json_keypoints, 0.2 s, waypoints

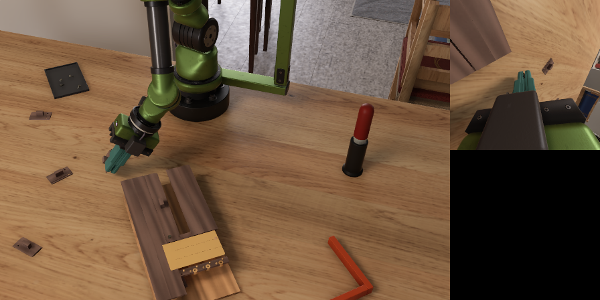R 331 -85 46, 30 -52 -80, 39 -70 60, 2. Camera 1050 395 856, -70 -21 -68, -29 96 1
{"arm": {"points": [295.1, -22.6, 142.2, 326.1, -77.0, 39.2, 335.0, -92.6, 52.5]}}

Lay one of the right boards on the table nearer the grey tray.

{"arm": {"points": [293.1, -25.8, 121.3, 324.8, -81.3, 19.2, 332.6, -95.2, 31.2]}}
